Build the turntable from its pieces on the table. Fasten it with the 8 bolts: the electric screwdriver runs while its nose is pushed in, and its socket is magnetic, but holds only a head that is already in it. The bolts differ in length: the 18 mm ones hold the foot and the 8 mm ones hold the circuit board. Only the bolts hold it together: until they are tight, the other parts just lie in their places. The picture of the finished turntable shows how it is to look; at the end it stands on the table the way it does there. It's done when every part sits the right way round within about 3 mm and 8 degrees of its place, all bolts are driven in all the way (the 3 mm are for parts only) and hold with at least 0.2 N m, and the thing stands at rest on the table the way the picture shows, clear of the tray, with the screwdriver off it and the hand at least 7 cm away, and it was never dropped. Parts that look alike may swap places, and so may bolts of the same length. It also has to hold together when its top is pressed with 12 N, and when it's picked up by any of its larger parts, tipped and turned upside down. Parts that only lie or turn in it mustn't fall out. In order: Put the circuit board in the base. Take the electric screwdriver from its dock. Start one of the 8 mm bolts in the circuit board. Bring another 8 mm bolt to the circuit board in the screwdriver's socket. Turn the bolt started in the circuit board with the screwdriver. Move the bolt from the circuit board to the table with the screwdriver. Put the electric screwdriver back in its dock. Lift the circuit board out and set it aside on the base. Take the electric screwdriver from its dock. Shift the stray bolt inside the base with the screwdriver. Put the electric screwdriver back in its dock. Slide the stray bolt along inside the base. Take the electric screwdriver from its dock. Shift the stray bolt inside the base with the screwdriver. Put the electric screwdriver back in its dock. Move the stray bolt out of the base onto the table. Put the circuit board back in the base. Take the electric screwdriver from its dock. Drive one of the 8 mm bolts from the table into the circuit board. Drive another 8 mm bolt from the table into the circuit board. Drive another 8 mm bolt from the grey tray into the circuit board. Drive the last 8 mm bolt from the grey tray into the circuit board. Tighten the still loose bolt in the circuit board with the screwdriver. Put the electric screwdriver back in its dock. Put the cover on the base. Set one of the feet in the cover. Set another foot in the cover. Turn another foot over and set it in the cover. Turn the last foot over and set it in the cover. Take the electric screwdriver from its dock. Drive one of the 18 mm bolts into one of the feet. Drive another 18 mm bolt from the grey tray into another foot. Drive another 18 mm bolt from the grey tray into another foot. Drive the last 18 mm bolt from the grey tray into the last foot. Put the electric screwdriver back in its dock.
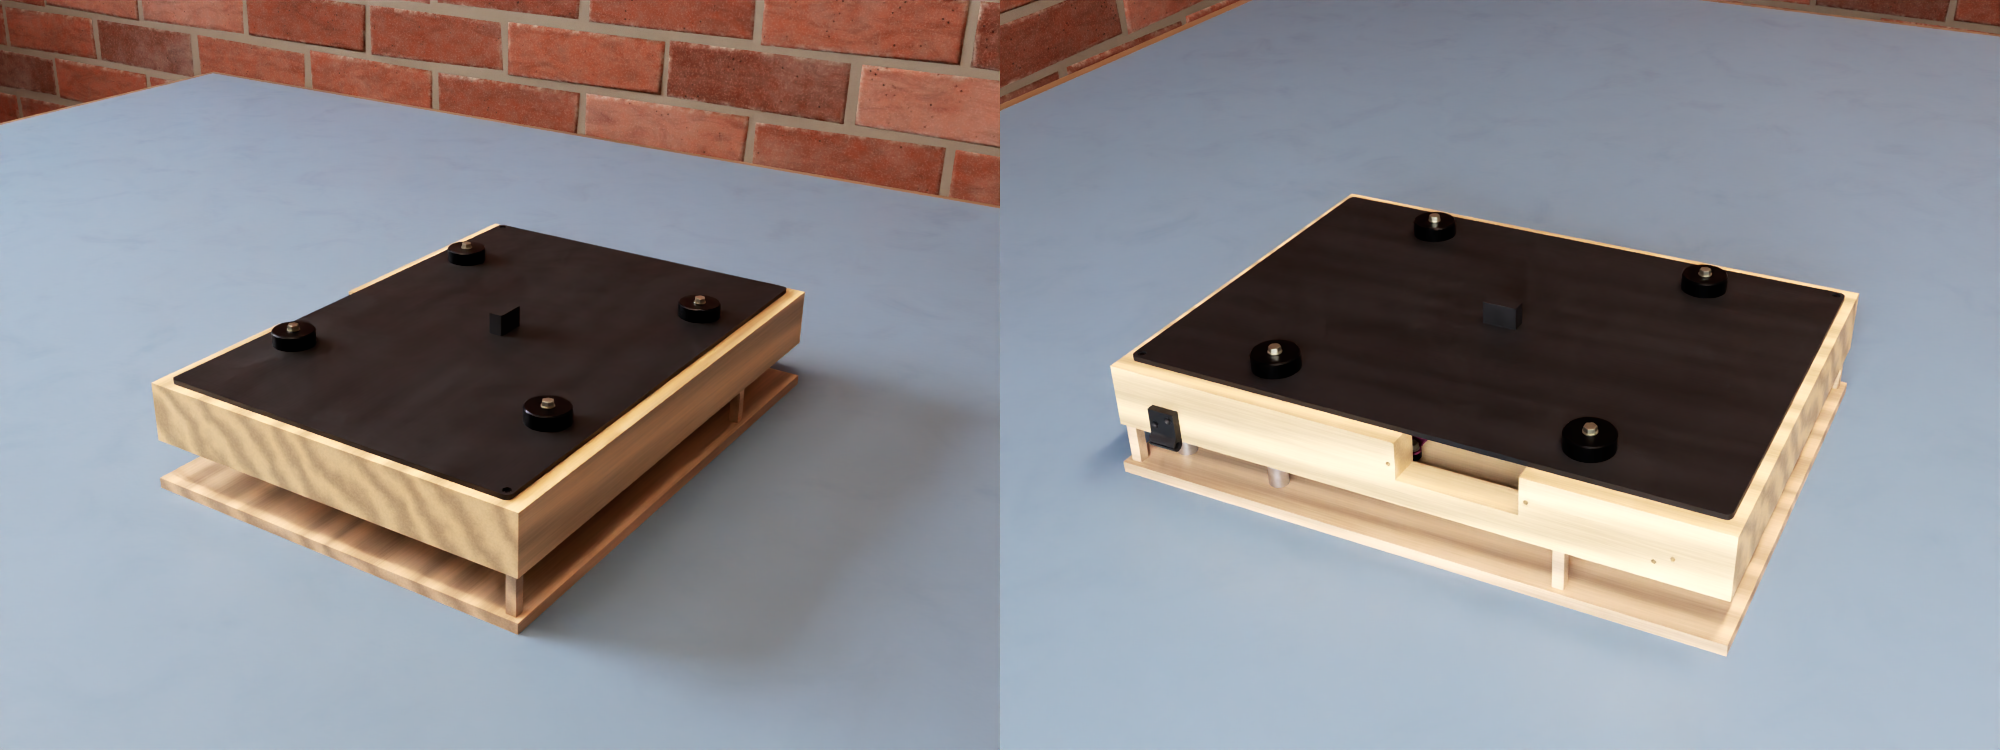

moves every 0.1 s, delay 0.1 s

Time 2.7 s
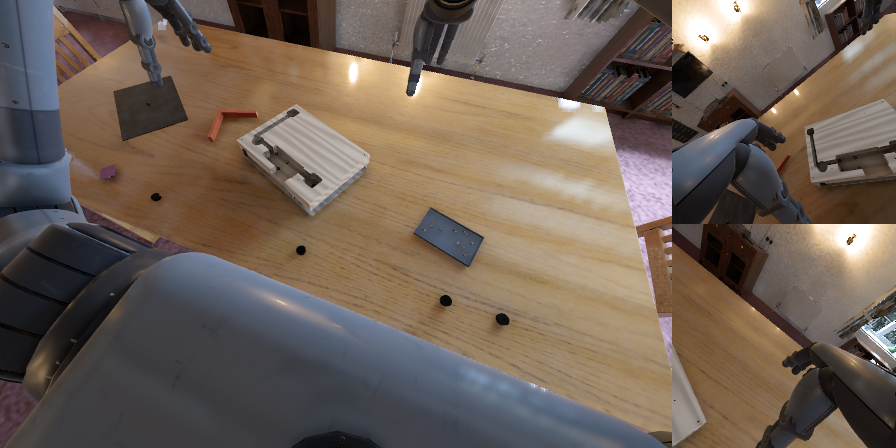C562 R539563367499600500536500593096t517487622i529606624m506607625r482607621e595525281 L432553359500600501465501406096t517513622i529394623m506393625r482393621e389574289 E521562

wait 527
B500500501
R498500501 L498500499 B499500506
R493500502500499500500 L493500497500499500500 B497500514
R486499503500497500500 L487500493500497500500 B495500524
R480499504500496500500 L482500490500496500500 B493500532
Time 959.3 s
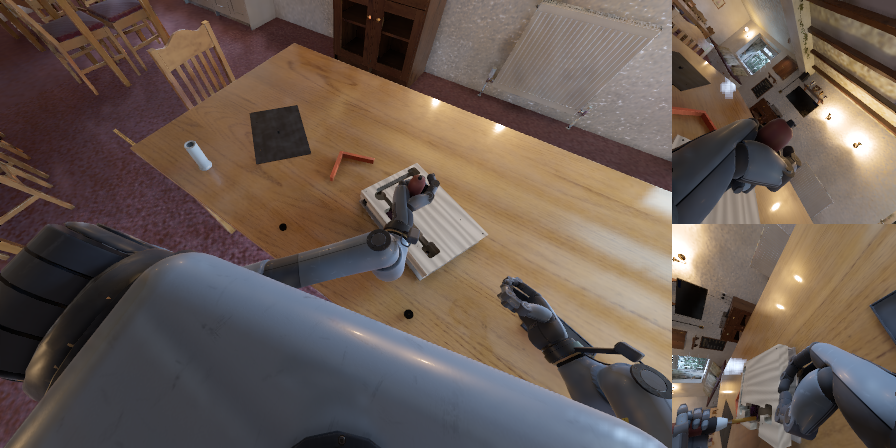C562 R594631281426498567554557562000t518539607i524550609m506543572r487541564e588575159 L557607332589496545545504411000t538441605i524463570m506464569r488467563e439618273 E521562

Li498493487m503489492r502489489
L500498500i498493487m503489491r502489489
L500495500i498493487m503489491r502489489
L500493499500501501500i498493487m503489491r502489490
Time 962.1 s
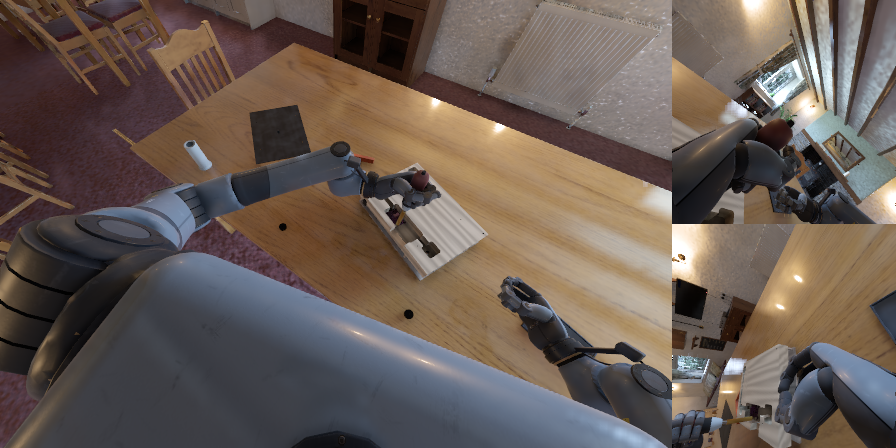C562 R594631281426498567554557562000t518539607i524550609m506543572r487541564e588575159 L551603315554496416416503446000t538441605i524463570m506464569r488467563e424595308 E521562

L494500497501519501500i498493486m503489491r502489489
L495500497501518502500i498493486m503489491r502489489
L499500496501517504500i498493487m503489491r502489489
L502500494502517506500i498493487m503489492r502489489e524487517
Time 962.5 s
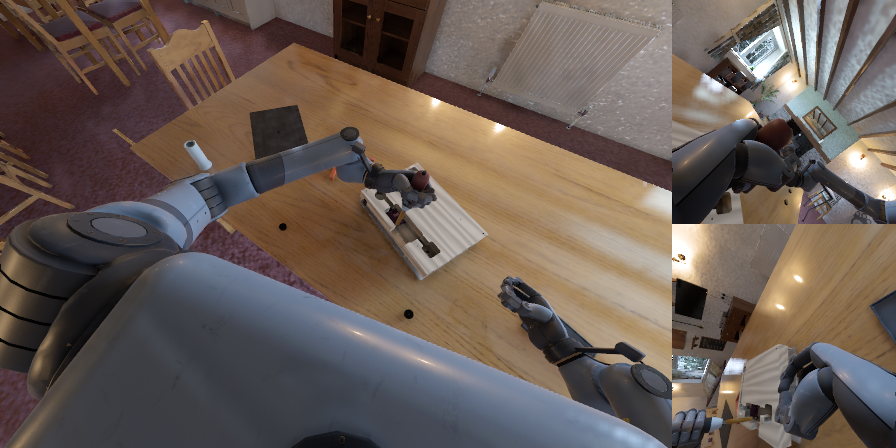C562 R594631281426498567554557562000t518539607i524550609m506543572r487541564e588575159 L548603314530496405405502470000t538441605i524463570m506464569r488467563e432593313 E521562

L505501493504516508500i498493487m503489492r502489490
L507501493504515509500i498493487m503489492r502489489
L507501493504515509500i498493487m503489491r502489489
L507501492505514509500i498493487m503489491r502489489
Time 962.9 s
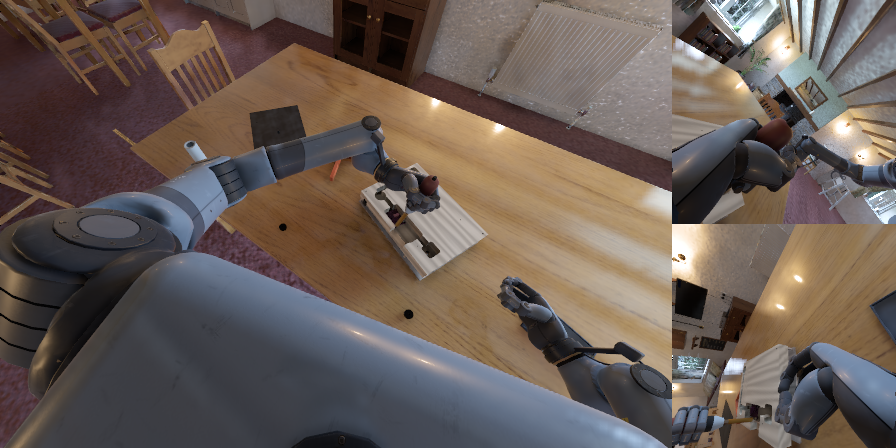C562 R594631281426498567554557562000t518539607i524550609m506543572r487541564e588575159 L549604311505501400401491495000t538441605i524463570m506464569r488467563e443588320 E521562

L505500494505510506500i498493487m503489491r502489489
L503499496503506503500i498493487m503489491r502489489
L501499498502503502500i498493487m503489492r502489489
Li498493487m503488492r502489489
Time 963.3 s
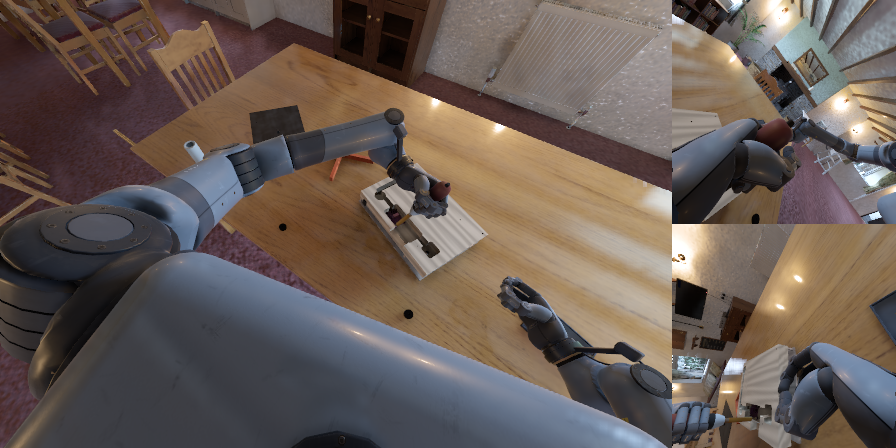C562 R594631281426498567554557562000t518539607i524550609m506543572r487541564e588575159 L551605308489505401402482510000t538441605i524463570m506464569r488467563e451584323 E521562

L499499500502500499500i498493487m503489492r502489489
Li498493487m503489491r502489489
Li498493487m503489491r502489489
Li498493487m503489491r502489489
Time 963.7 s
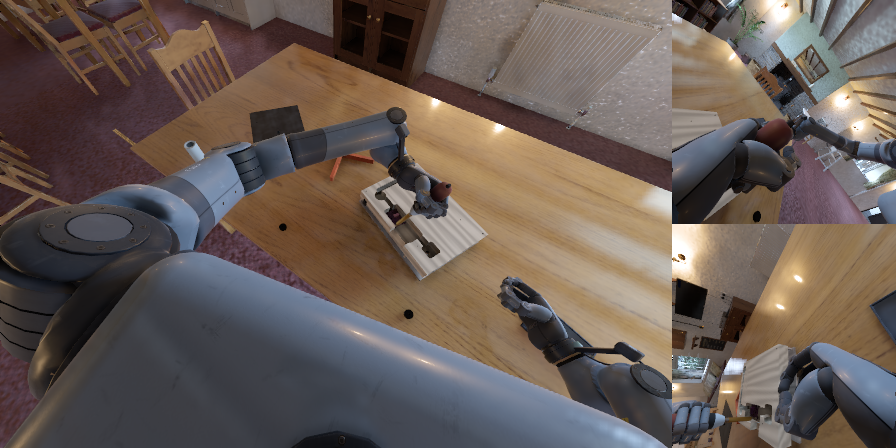C562 R594631281426498567554557562000t518539607i524550609m506543572r487541564e588575159 L551605308488506401402481510000t538441605i524463570m506464569r488467563e452584323 E521562

Li498493487m503489491r502489489
L500501500i498493487m503489491r502489489
L500503501500500500500i498493487m503489492r502489489
L499504501i498493487m503488492r502489489
L499504500i498493487m503488492r502489489
L500504500i498493487m503489491r502489489
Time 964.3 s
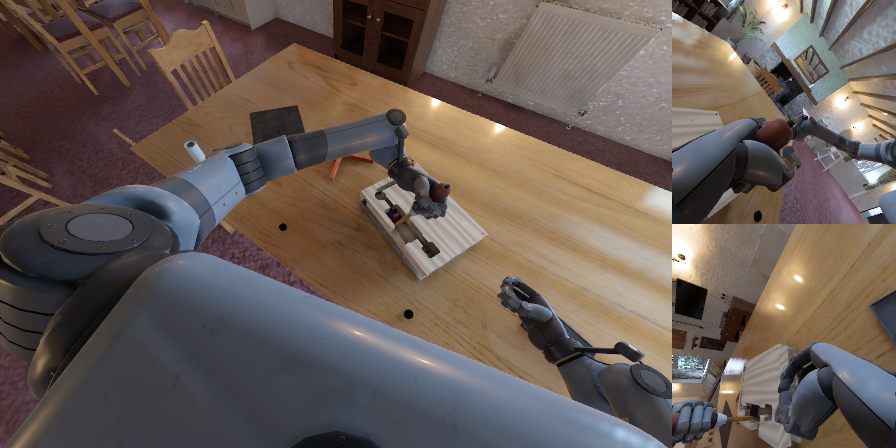C562 R594631281426498567554557562000t518539607i524550609m506543572r487541564e588575159 L551606309488506401402481511000t538441605i524463570m506464569r488467563e452585323 E521562

L500504500i498493487m503489491r502489489
L500503500i498493487m503489491r502489489
L500502499i498493487m503489491r502489489
L499502499i498493487m503489491r502489489
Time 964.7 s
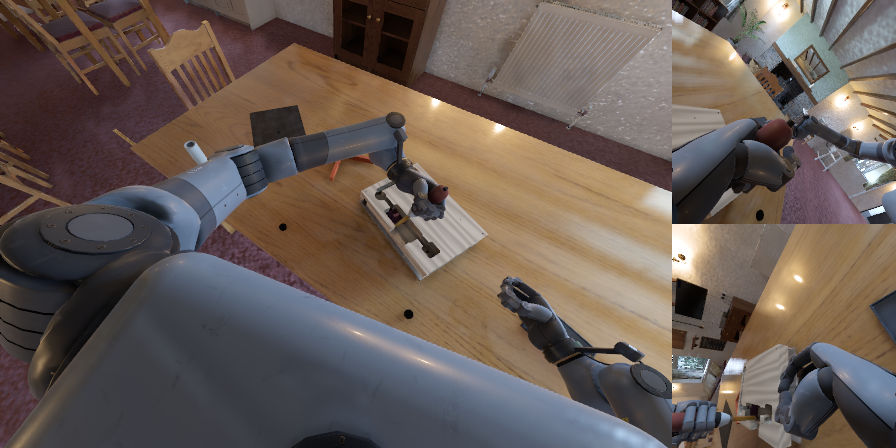C562 R594631281426498567554557562000t518539607i524550609m506543572r487541564e588575159 L551608309488506401402481511000t538441605i524463570m506464569r488467563e453585322 E521562

L498501500i498493487m503489491r502489489
L498501501i498493487m503489492r502489489
L498501502i498493487m503488492r502489489
L498501502i498493487m503488492r502489489
